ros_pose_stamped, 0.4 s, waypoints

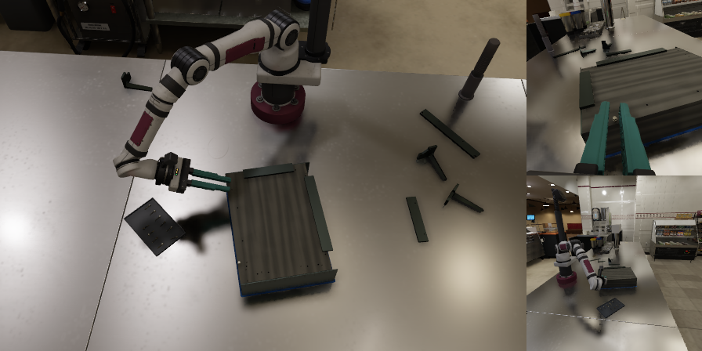R 374 -112 105, -5 94 -33, 98 -2 -22, 13. Camera 981 36 1108, -54 -5 -84, -8 100 0
pose: {position: {x: 0.3745, y: -0.1121, z: 0.1053}, orientation: {x: -0.625, y: -0.523, z: -0.348, w: 0.463}}
gripper: {position: 0.0127}

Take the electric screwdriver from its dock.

pose: {position: {x: 0.3723, y: -0.0723, z: 0.1393}, orientation: {x: -0.596, y: -0.589, z: -0.293, w: 0.460}}
